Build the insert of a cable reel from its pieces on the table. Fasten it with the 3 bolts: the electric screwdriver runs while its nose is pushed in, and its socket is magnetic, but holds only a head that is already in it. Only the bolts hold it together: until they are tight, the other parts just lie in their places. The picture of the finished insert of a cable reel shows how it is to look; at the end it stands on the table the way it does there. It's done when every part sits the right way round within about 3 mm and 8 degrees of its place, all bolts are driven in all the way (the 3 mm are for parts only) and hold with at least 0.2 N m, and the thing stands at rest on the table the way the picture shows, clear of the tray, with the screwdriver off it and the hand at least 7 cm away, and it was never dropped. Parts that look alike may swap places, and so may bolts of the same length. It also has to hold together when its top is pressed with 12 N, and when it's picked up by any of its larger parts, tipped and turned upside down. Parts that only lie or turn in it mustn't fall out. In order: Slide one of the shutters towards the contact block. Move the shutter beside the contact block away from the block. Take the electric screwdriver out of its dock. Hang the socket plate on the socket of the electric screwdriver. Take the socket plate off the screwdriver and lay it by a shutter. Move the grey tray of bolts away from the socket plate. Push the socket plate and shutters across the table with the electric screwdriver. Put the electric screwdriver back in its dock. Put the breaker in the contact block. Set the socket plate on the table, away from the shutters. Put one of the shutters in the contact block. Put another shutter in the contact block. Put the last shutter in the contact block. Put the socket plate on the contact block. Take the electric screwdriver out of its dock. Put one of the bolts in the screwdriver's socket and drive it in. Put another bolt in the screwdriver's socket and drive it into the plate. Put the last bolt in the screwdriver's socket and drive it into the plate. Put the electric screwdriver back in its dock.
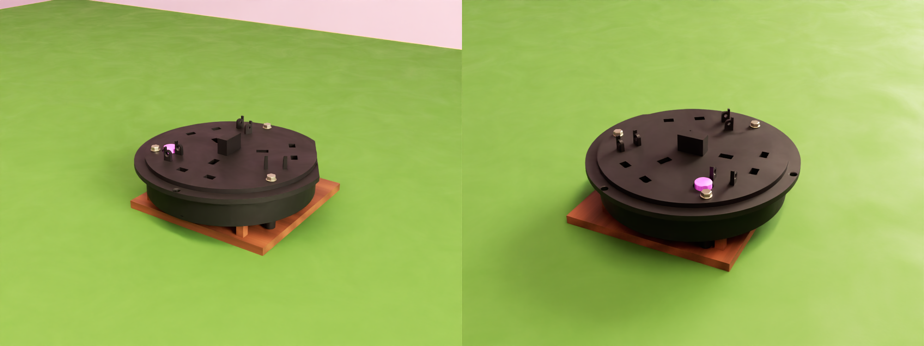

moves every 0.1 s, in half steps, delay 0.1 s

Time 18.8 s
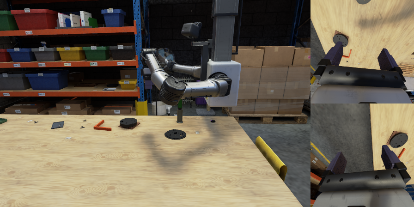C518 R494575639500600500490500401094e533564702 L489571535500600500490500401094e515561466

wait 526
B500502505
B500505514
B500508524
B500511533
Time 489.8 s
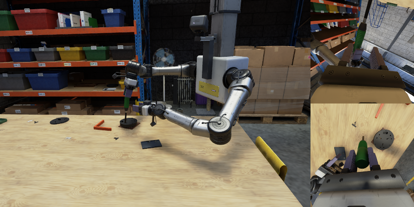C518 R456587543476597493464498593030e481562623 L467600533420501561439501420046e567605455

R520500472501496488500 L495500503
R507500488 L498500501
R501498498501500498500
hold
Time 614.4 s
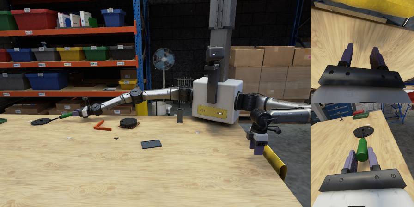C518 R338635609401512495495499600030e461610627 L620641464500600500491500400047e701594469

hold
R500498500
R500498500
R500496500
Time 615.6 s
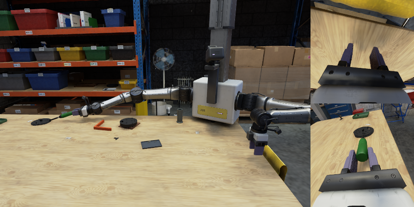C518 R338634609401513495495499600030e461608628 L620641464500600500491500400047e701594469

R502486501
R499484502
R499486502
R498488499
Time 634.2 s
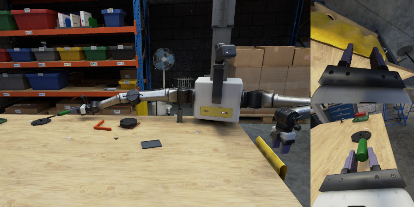C518 R332633616401510492492500600030e457608613 L651641465500600500516500401047e728592491

R500502500
R500502500e502508507
R499504502
hold
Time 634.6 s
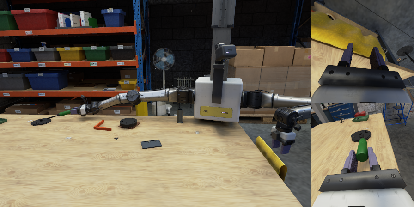C518 R332634615401510492492500600030e457610613 L651641465500600500516500401047e728592491

R500500500
R499500498
R498500499
R498500499
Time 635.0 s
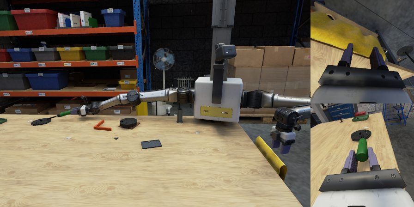C518 R332635615401510492492500600030e457610613 L651641465500600500516500401047e728592491

hold
hold
hold
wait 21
R500498500
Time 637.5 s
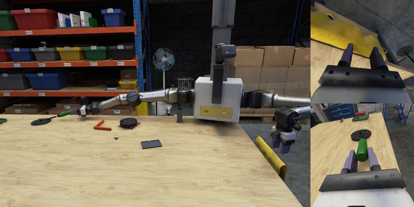C518 R332635615401510492492500600030e457610613 L651641465500600500516500401047e728592491

hold
R499498498
R500498494499498502500
R501498490
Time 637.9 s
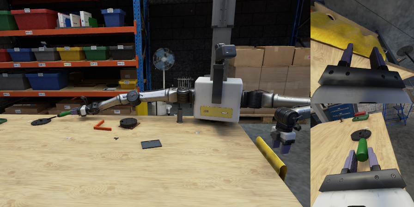C518 R332635615401510492492500600030e457610613 L651641465500600500516500401047e728592491

R501496490
R501496490
R501496490
R501498490
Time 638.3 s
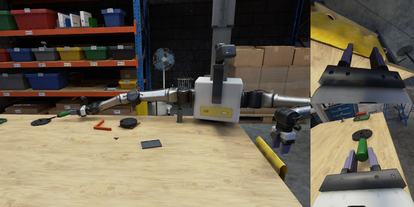C518 R332635613401509491491500600030e457608615 L651641465500600500516500401047e728592491

R501500490
R500498492
R500498492
R500498494
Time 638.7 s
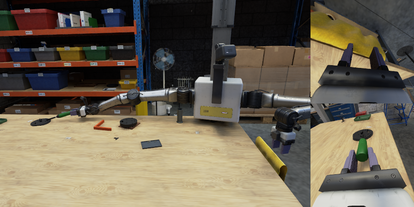C518 R333635611401509491491500600030e457608615 L651641465500600500516500401047e728592491

R501498496
R501498496
hold
hold
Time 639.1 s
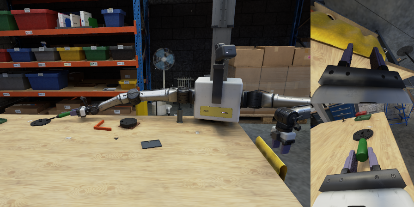C518 R333635610401509491491500600030e457608615 L651641465500600500516500401047e728592491

hold
hold
hold
hold
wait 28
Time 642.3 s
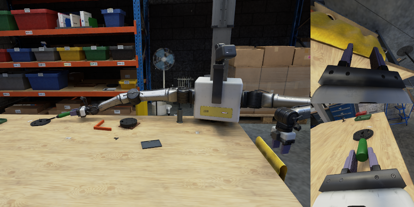C518 R333635610401509491491500600030e457608615 L651641465500600500516500401047e728592491

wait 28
R499498502499498502500
R499498502499496502500
R500498500499494502500
R500498500500494500500
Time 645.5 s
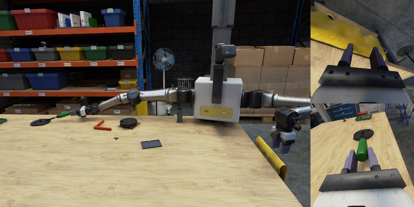C518 R333635610401509489489500599030e457608616 L651641465500600500516500401047e728592491

R501500498500494500500
R499498496499494502500
R500498494
R500498492
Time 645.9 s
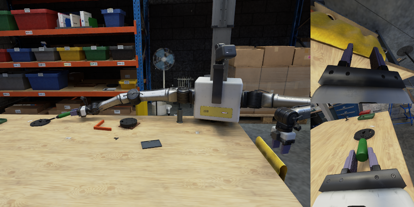C518 R333635609402509485485500599030e457608615 L651641465500600500516500401047e728592491

R500498492
R500498492499498502500
R500498494
R501498496
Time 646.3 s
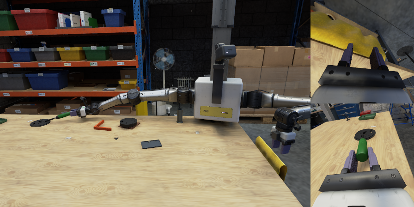C518 R333635608402509484484500599030e457608616 L651641465500600500516500401047e728592491

hold
hold
R498498499
hold
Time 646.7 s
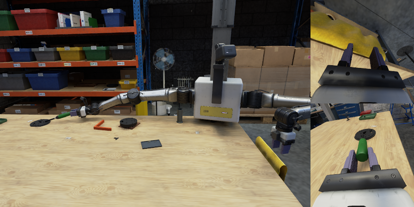C518 R333635608402509484484500599030e457608616 L651641465500600500516500401047e728592491

hold
hold
hold
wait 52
R501498498
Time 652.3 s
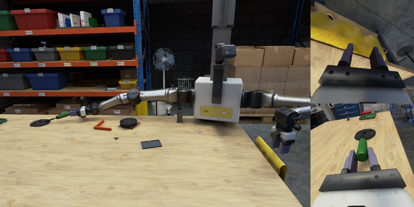C518 R333635608402509484484500599030e457608616 L651641465500600500516500401047e728592491

R499498496499498502500
R500498494499496502500
R500498492
R500500492500496500500
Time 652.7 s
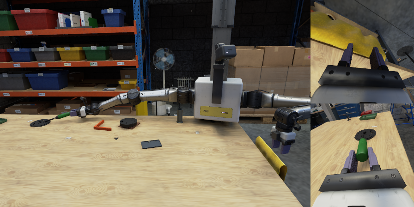C518 R333635607402509483483500599030e457608615 L651641465500600500516500401047e728592491

R501500490500494500500
R501500490
R500498492499496502500
R500498494
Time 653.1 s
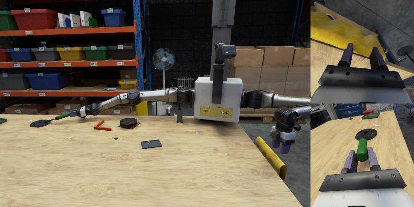C518 R334635605402509481480500598030e457608615 L651641465500600500516500401047e728592491

R502498494
R501498496500498500500
hold
R501500498
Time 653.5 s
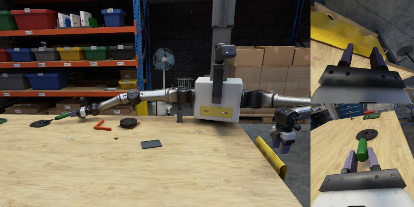C518 R334635604403509479479500598030e457608615 L651641465500600500516500401047e728592491

hold
R501500498500498500500
hold
hold
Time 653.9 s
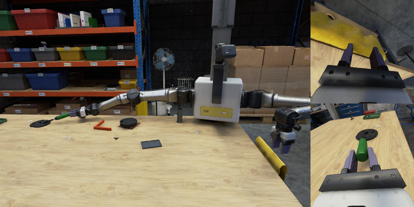C518 R334635604403509479479500598030e457608615 L651641465500600500516500401047e728592491

hold
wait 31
R501500496
R500500492
R501500490500496500500
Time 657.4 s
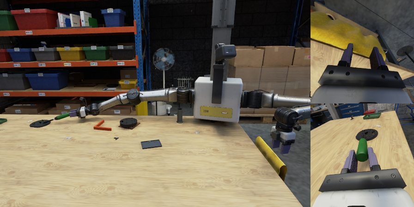C518 R333635604403509479479500598030e457608614 L651641465500600500516500401047e728592491

R501500488
R501500490498496499500
R501500490500496500500
R501500488500496500500
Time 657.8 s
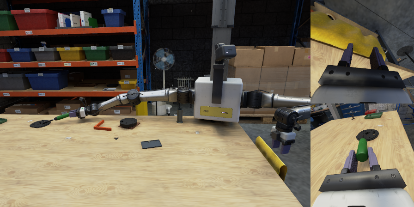C518 R333635602403509477477500597030e457608613 L651641465500600500516500401047e728592491

R501498490
R500498492499498502500
hold
R499498498
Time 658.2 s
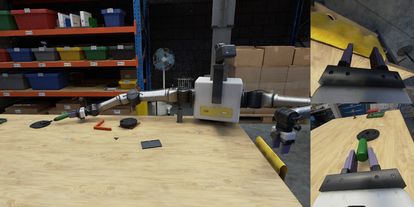C518 R334635600403509476476500597030e457608613 L651641465500600500516500401047e728592491

hold
R501498498
hold
hold
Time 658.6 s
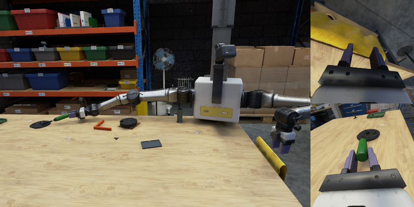C518 R334635599403509476475500597030e457608614 L651641465500600500516500401047e728592491

hold
hold
hold
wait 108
R500498500499498502500
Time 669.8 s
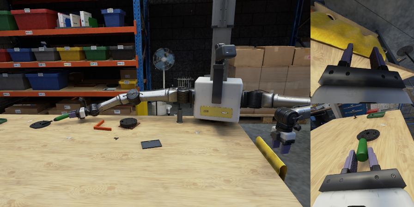C518 R334635599403509476475500597030e457608614 L651641465500600500516500401047e728592491

R500498500499496502500
R500498500500494500500
R500498500500494500500
R501498498499494502500
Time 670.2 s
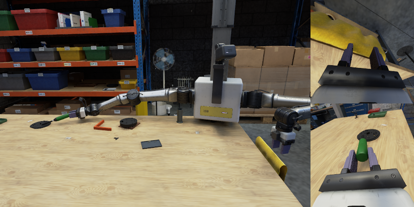C518 R334635600404509472472500596030e457608613 L651641465500600500516500401047e728592491

R501498498499492502500
R501500498499492502500
R501498498500494500500
R502498494500494500500
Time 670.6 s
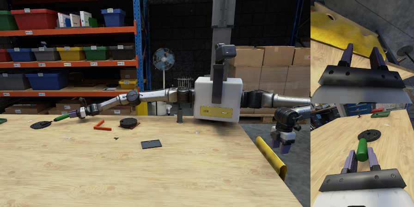C518 R334635599406509468468499595030e457609612 L651641465500600500516500401047e728592491

R500498494
R500498494498496501500
hold
hold
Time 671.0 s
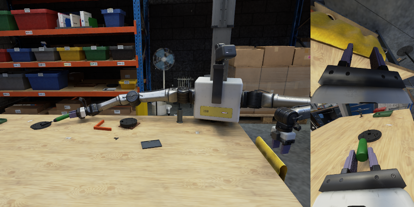C518 R334635598407509466466500594030e456610611 L651641465500600500516500401047e728592491

hold
hold
hold
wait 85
R502498499500498500500
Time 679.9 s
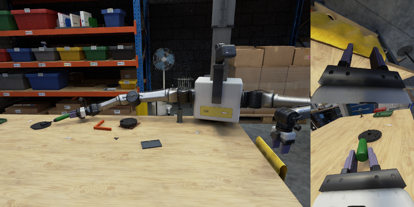C518 R334635598407509465465500594030e456610611 L651641465500600500516500401047e728592491

R504498499500496500500
R504500499500494500500
R507500498500494500500
R507500496500492500500
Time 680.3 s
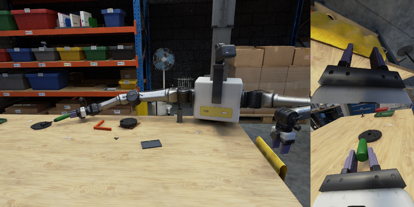C518 R335635598407509463463500593030e457609613 L650641465500600500516500401047e728592491

R507502496500490500500
R506502493500490500500
R506502491500490500500
R505500491500492500500
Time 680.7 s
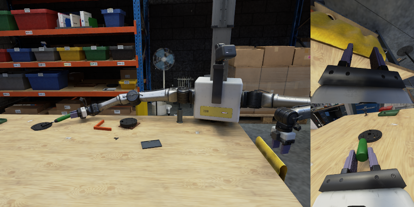C518 R337636597410509457457500590030e457609613 L651641465500600500516500401047e728592491

R502498494
R501498496500496500500
R501498498
R501498498
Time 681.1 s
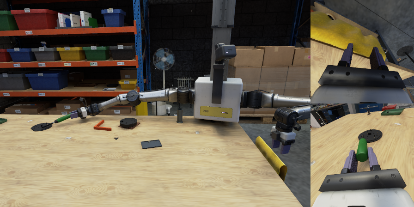C518 R337635596411510455454500589030e457610612 L650641465500600500516500401047e728592491

hold
hold
hold
hold
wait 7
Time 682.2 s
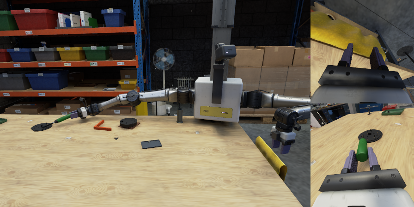C518 R337635596411510454454500589030e457610612 L651641465500600500516500401047e728592491

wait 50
R501498498
R502498499499498502500
R503498495498494501500
R506498493498492501500
R507498489500490500500
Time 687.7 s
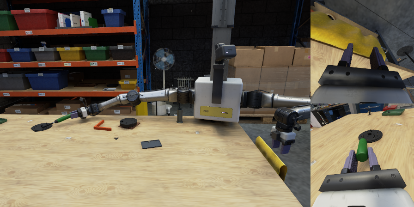C518 R338635595413509452452500588030e457610613 L651641465500600500516500401047e728592491

R507496489500490500500
R509498488499488502500
R511498489499488502500
R511498489499488502500
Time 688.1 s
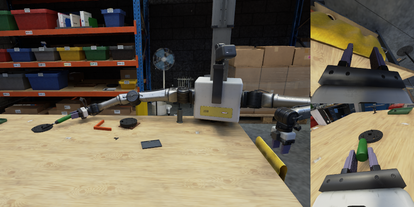C518 R339635593417510446446500584030e457610613 L651641465500600500516500401047e728592491

R511496490498490501500
R510498492498490501500
R510496494498490501500
R508498494499492502500
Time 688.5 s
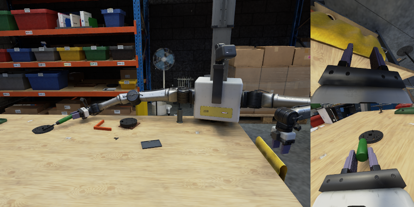C518 R342635591421509440439500580030e457609614 L651641465500600500516500401047e728592491

R505498495
R503498497500496500500
hold
hold
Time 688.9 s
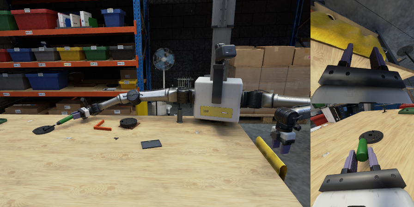C518 R343635591423509437437500578030e457609614 L651641465500600500516500401047e728592491

hold
hold
R501498498
hold
